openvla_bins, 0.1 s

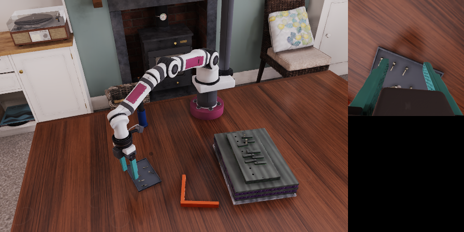R -166 210 1063, 7 83 56, -71 -35 61, 56. Camera 1604, -5 -81 -59

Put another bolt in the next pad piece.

125 129 131 131 140 138 179
